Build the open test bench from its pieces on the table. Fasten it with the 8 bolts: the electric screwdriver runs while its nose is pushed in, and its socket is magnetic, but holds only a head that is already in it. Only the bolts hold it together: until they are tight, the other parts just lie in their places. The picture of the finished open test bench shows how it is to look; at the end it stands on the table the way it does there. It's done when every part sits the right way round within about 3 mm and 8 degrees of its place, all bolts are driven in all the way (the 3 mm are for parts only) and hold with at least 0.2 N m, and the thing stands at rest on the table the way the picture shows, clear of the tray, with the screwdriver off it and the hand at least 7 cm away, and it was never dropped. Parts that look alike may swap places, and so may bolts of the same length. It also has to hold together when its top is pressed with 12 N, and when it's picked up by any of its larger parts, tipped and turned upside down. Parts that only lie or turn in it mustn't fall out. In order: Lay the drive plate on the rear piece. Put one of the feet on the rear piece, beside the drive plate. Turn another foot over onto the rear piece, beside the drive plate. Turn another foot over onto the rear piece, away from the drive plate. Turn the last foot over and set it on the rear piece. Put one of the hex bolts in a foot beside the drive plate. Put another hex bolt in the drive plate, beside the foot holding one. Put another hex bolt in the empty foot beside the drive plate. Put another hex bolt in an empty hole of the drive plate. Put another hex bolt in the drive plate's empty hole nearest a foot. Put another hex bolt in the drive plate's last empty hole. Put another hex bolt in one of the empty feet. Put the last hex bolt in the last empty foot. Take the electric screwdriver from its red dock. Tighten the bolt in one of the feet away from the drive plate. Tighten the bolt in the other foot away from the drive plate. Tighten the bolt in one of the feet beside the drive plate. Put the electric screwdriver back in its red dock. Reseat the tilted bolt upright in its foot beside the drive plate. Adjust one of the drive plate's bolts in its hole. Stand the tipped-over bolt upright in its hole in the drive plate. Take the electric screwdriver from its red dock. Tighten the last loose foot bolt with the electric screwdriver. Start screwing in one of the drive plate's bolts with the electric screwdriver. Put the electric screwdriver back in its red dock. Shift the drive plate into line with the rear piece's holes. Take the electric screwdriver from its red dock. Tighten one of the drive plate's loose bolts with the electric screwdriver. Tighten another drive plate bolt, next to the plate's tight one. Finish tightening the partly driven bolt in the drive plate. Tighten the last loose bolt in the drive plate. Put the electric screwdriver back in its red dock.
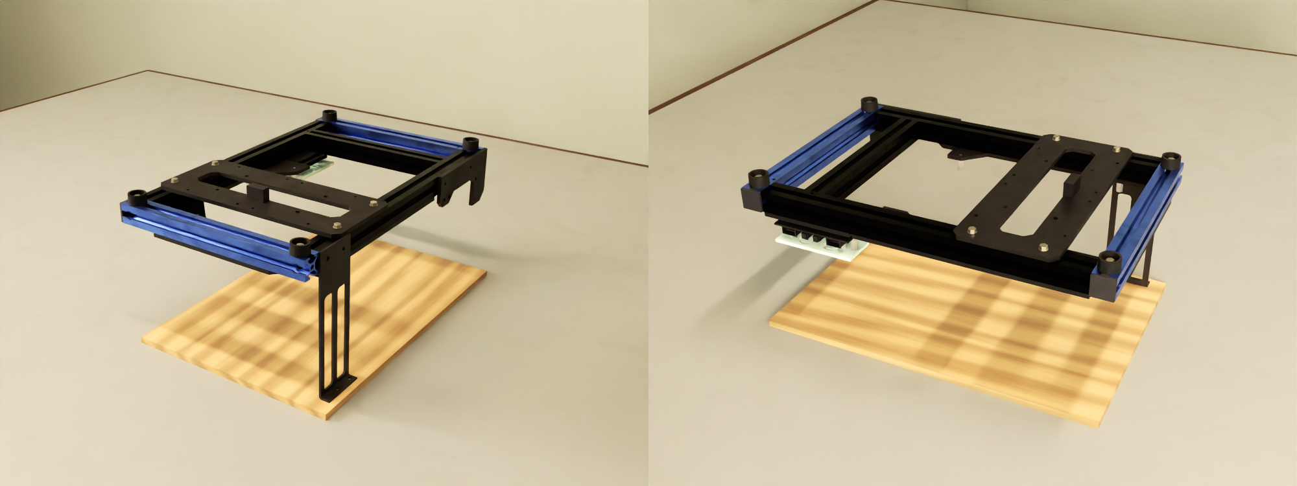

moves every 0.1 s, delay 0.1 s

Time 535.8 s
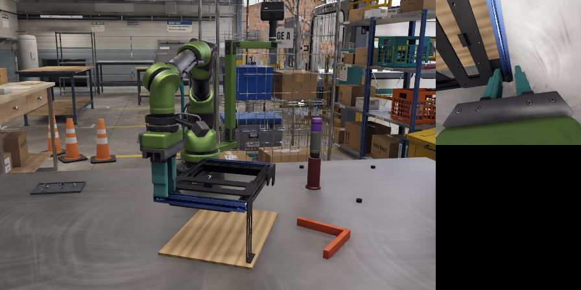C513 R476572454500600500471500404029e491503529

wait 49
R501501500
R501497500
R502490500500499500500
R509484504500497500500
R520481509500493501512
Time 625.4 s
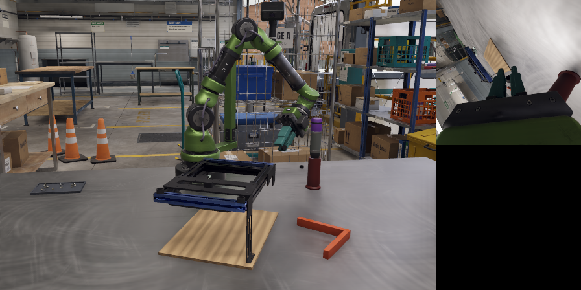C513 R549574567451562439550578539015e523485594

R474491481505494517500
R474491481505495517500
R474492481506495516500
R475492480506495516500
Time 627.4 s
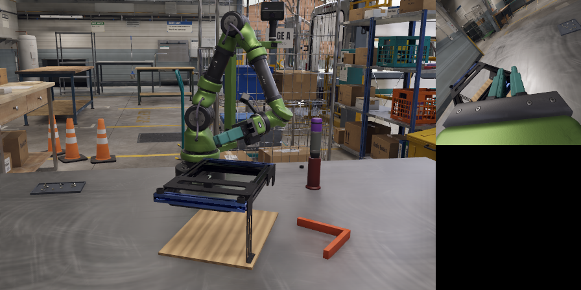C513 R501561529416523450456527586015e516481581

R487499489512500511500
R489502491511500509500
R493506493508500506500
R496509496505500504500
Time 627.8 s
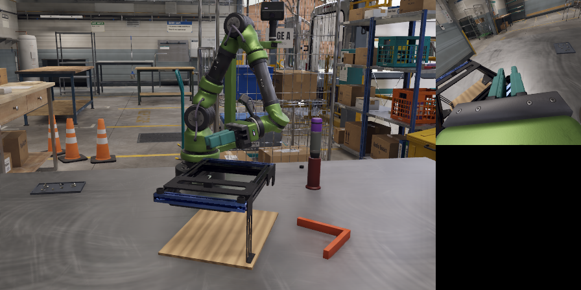C513 R495562525413518454454504589015e518483578

R499509499
R500508500501500500500
R500506500
hold
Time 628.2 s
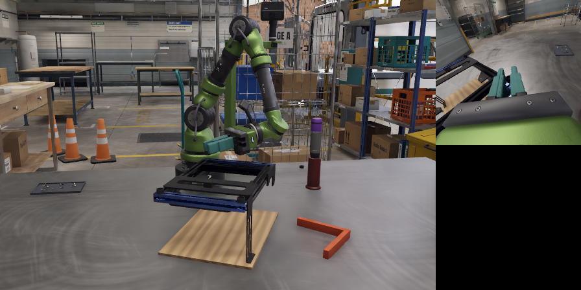C513 R495565524413518455454500589015e523485576

hold
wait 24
R500501500
hold
R500502500
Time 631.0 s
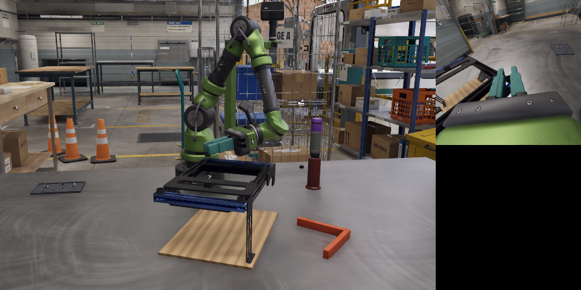C513 R495566524413518455454500589015e523486576

R499502500
R499503500
R500503499
R500503499
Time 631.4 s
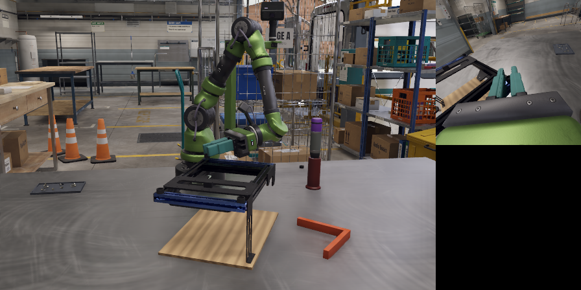C513 R494567524413518455454500589015e524486575

R500502499
R500501500
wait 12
R500501501
hold
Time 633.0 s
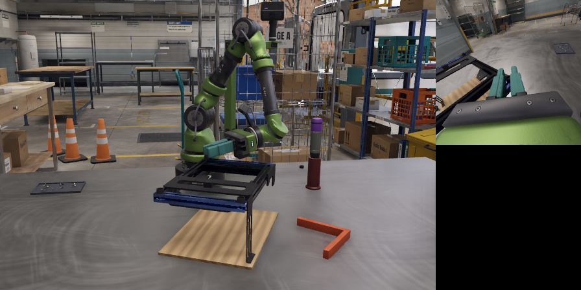C513 R494568524413518455454500589015e525487575

hold
hold
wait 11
R500500502
hold
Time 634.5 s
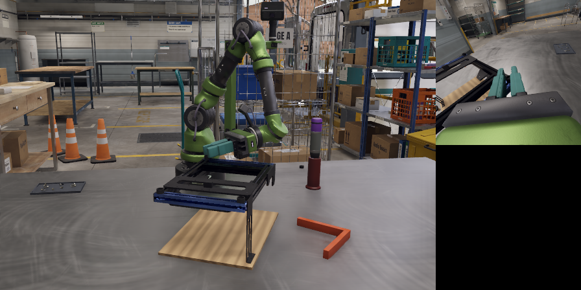C513 R494568524413517455454500589015e525487575

hold
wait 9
R500501500
hold
R500502500
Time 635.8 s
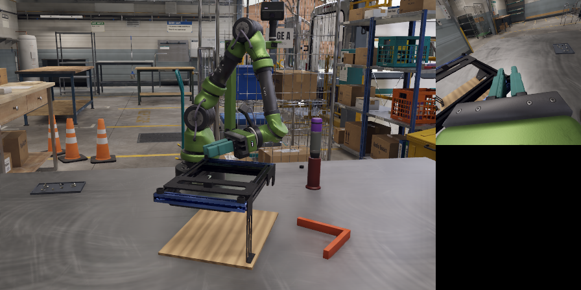C513 R494568524412517455454500589015e525487575

hold
R500503500
hold
hold
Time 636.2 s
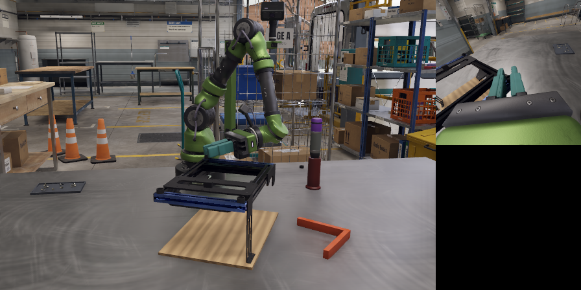C513 R495568524412517455454500589015e526487575

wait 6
R500502499
hold
R499502499
R499503499
hold
hold
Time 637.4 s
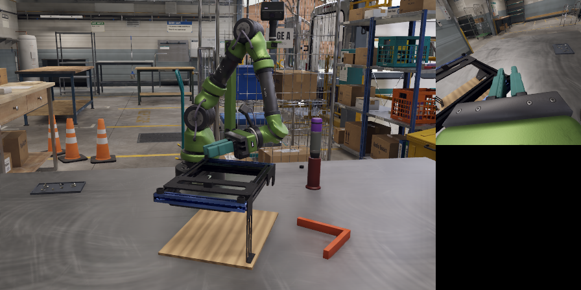C513 R495568524412517455454500589015e526487575

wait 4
R499503499500500499514
R499503499500500499513
hold
hold
hold
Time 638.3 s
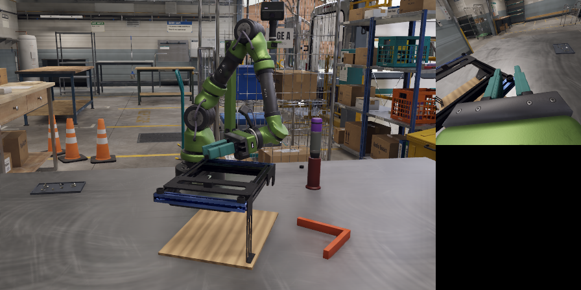C513 R494569524412517455454500589029e526487574

hold
hold
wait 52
R500497500
R501491500
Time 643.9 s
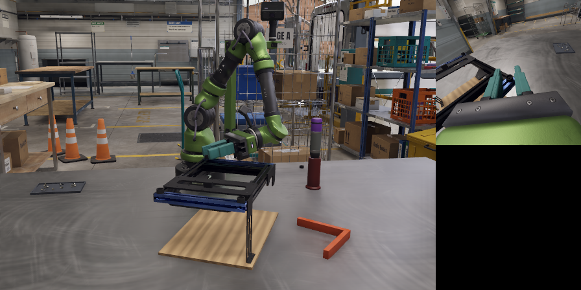C513 R494568524412517455454501589028e526487574

R506490505501498498500
R516494513503496494500
R526502520504495490512
R533512525505493487500
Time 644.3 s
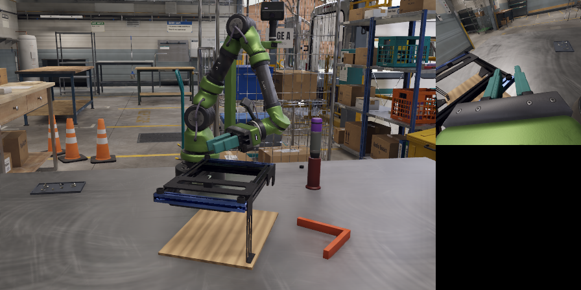C513 R499565528416524452451501587028e520484578

R535518529506492485500
R535520531507493485500
R534519531508494485500
R535517531508494485500
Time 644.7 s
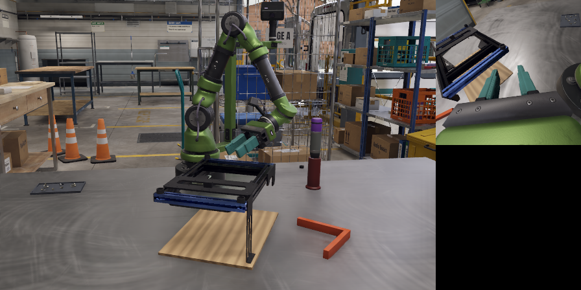C513 R514573541429546447442505581040e515481583

R536515533508494485500
R536515536509495485500
R535516537510495485500
R534516538510495486500
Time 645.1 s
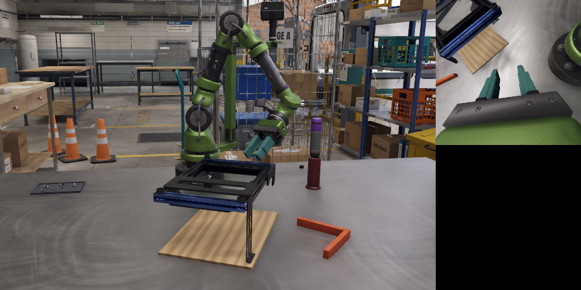C513 R530580556447567449436508577040e513480587

R534515539510496486500
R535515540511496486500
R537514540512497486500
R537512541513497486500
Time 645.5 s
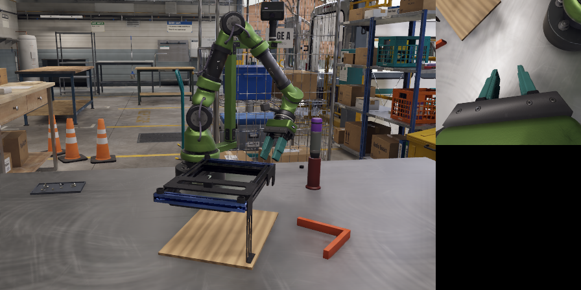C513 R545586574465584457433510574040e513480589

R536511542513497487500
R534510544513498488500
R533509545514498488500
R532509544514498488500
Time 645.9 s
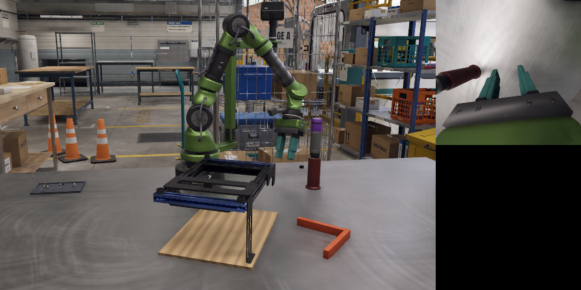C513 R560590593484595474432508573040e516481591

R531509543515499488500
R529508543515499489500
R525508539514500491500
R521509533512500493500
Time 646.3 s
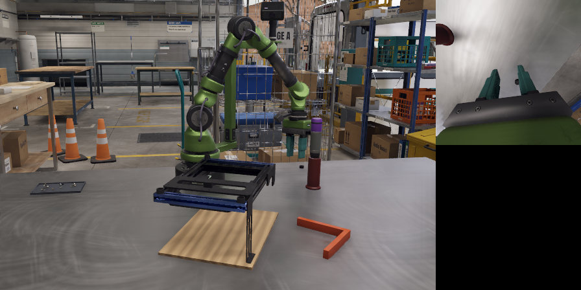C513 R573594613500600495431504572040e521483592

R516510523509500495500
R509512512505500497500
R504512505
R501510502
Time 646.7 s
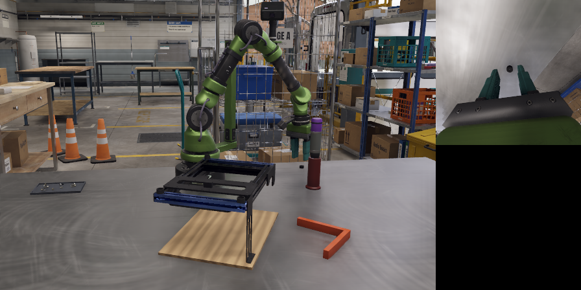C513 R578599621506600506431500573040e526486592

R501506501
R501503500
hold
hold
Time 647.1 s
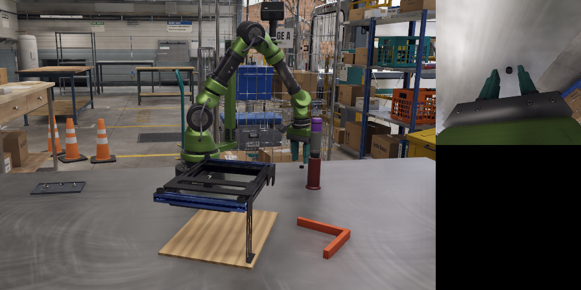C513 R579601622506600506431500573040e528487592

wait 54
R499501500500500500488
R499502499
R499504499
R499507499
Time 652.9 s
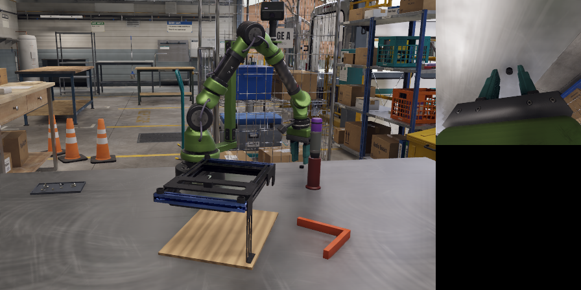C513 R579601621506600506431500573040e528487592

R499509500
R499509500
R499507500
R500505500
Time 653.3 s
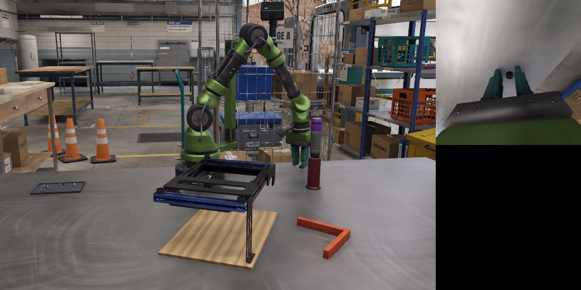C513 R578605621506600506431500573028e530489593

R500504500
hold
R500501500
R500501500500500500472
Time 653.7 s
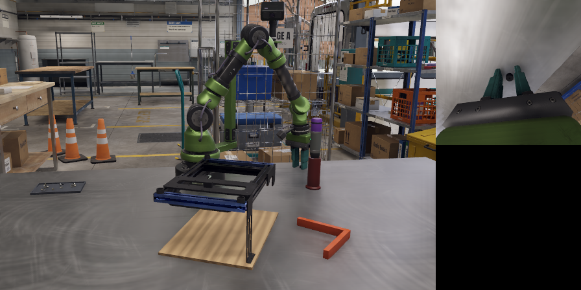C513 R578607621506600506431500573028e532489593

hold
hold
hold
hold
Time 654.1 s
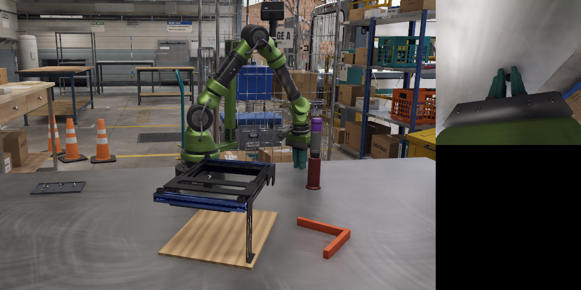C513 R578607621506600506431500573016e532490593

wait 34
R500496500
R500490500
R499487498498498501500
R497489495495494503500
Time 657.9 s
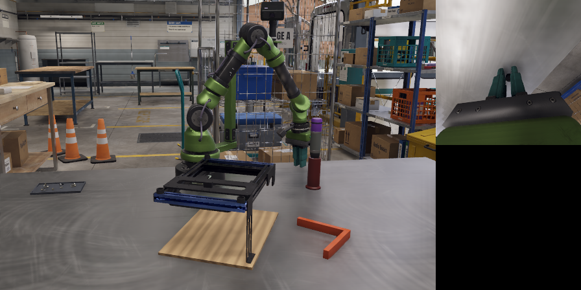C513 R578604621506600506431500572015e530489593

R496493493492490505500
R497497490490488505500
R497500489489488506500
R497502489489488506500
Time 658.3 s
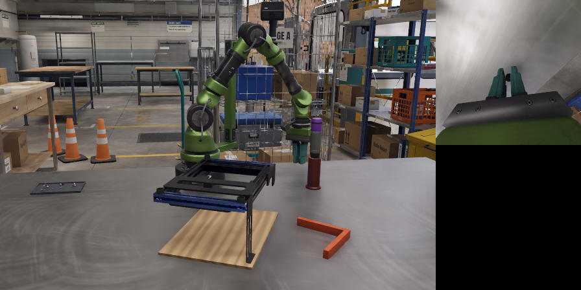C513 R577601617499600493421504561015e529488594

R497502489489487505500
R498501489489487505500
R499501488488487505500
R499500488488487504500
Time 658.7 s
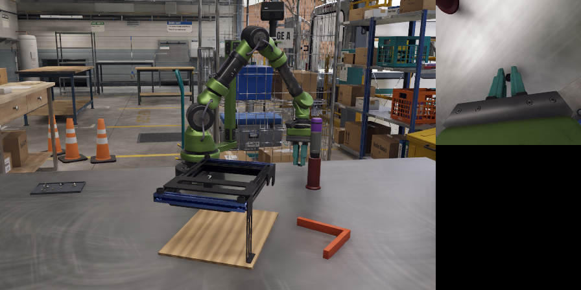C513 R576602613494597475410505543015e532490598

R500500489488488504500
R501499489488488503500
R502499488488487503500
R502499488488487503500e505505506
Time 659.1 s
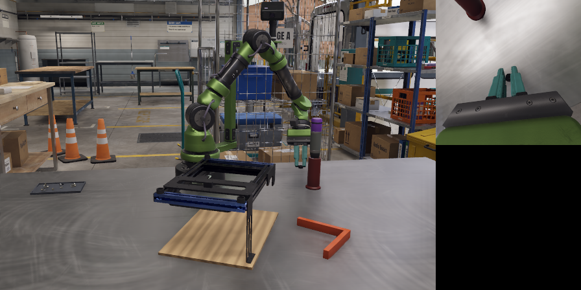C513 R576602607496590457403507523015e534493602

R502499488487487502500
R503498488487487502500e504505506
R504498490488487501500e505505504
R505498491488487501500e505505503
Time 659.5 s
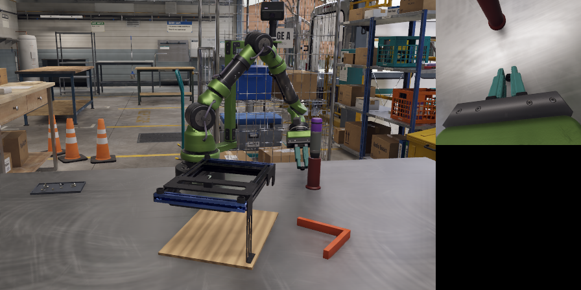C513 R577601602503580440400506502015e536495606

R505498491488487501500e505506503
R506497491488487500500e505505502
R506497492489486499500e504504502
R506497492489486498500e504504502
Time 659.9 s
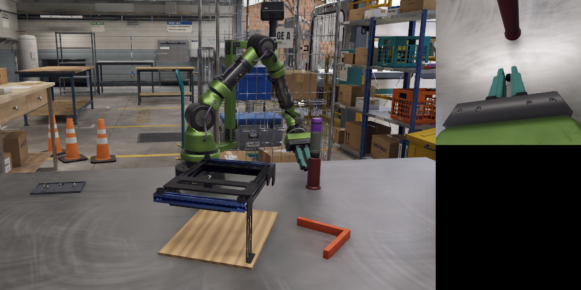C513 R580600598517568429402504481015e538497607

R506497494489486498500e504505503
R507496495489486498500e504505503
R507496495489486497500e504505502
R507496496490486496500e504505501
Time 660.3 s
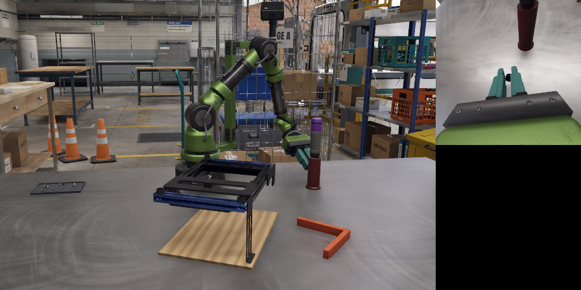C513 R583598596535555424409502459015e540499608

R508496496491486496500e504505501
R508497496491485496500e505506501
R507499498492486495500e507507500
R506501500494488496500
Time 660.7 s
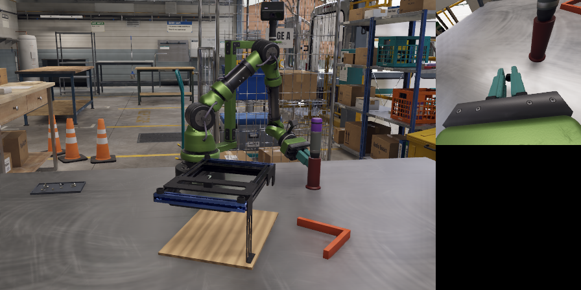C513 R586597594555541427420500440015e542501608

R505505500496492497500
R503509500497495498500
R501510500e508511502
R499508500
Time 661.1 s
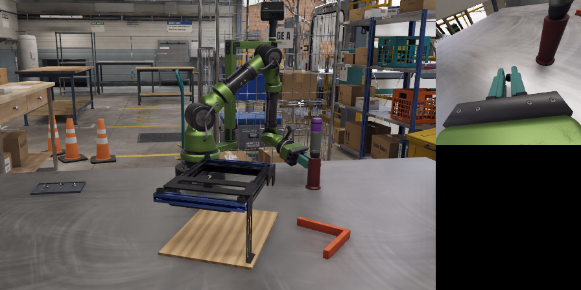C513 R588600594564534432427500431015e544505610

R499505500e505505497
hold
hold
hold
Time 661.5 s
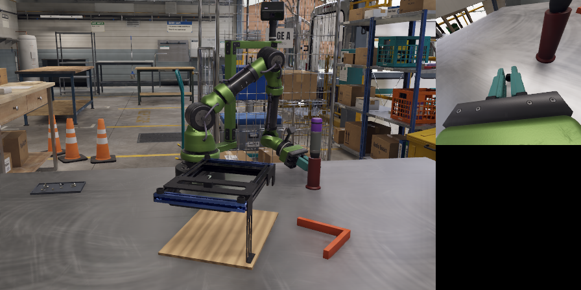C513 R588602594564535432427500431015e547508610

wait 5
R500501500
R501502500
R501502500
R500502499
R500502499
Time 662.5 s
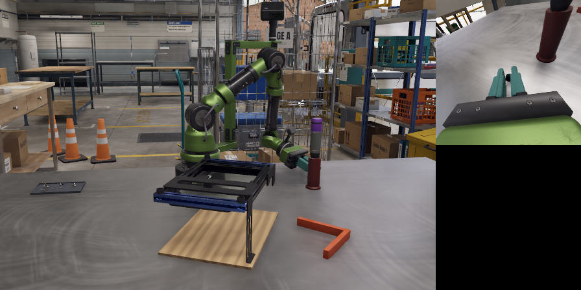C513 R588602594564535432427500431015e547508610

R500502500
hold
hold
hold
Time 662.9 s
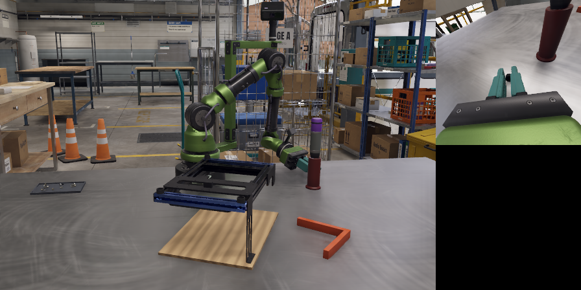C513 R588603594564534432427500431015e547509610

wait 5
R500501500501499500515
hold
R500501500500500500500
hold
hold
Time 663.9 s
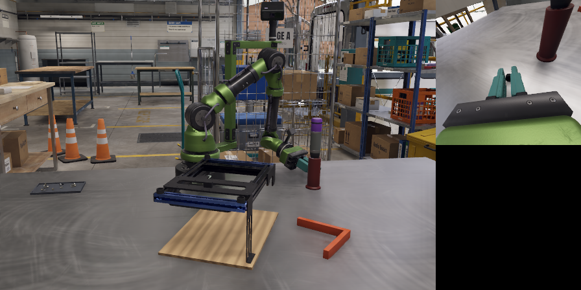C513 R588603594565534432428500431021e547509610

hold
hold
R500500500503500503500
R501499499506500506500
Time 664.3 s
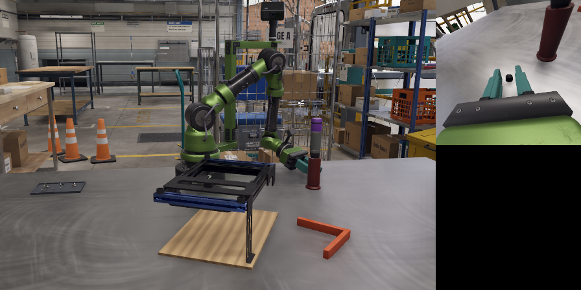C513 R588603594565535432428500431030e548509610

R501499499509500508500
R501499500511500510500
R501500500512500511500
R501500499513500512500
